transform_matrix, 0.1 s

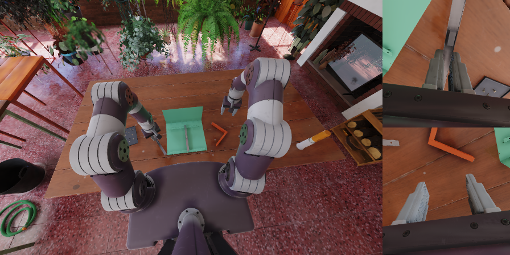R 458 -293 940, 0 0 -100, 25 97 0, 60. L 394 186 832, 0 1 -100, -48 88 1, 13. Base. Camera 9 -8 1589, 49 -6 -87, -12 -99 0
right matrix: -0.967 0.254 0.002 0.458 0.254 0.967 0.000 -0.293 -0.002 0.000 -1.000 0.940; gripper: 0.060
left matrix: -0.877 -0.481 -0.004 0.394 -0.481 0.877 0.010 0.186 -0.001 0.011 -1.000 0.832; gripper: 0.013
base: 0.000 0.000 0.000

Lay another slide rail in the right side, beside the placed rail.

right matrix: -0.967 0.254 0.000 0.458 0.254 0.967 0.001 -0.293 0.000 0.001 -1.000 0.939
left matrix: -0.950 -0.313 0.003 0.409 -0.313 0.950 0.001 0.130 -0.003 0.000 -1.000 0.834; gripper: 0.010
